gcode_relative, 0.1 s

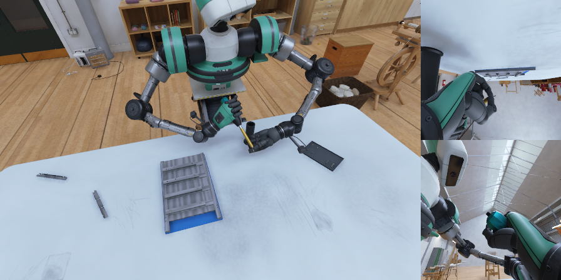R 300 27 214, -41 91 1, 36 15 92, 0, tips 36 65 102, 20 36 71, 5 34 70, -9 30 67, -20 29 66. L 479 17 117, 42 -85 32, 37 49 79, 0, tips 18 -39 106, 19 -52 108, 7 -45 63, -10 -43 56, -22 -42 51. Base. Camera 956 -221 694, -70 12 -71, 21 98 -5

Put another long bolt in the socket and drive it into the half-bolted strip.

T2 G91 G1 X-0.1 Y0.1 Z-0.4 A2.1 B1.4 C0.5 S0.3
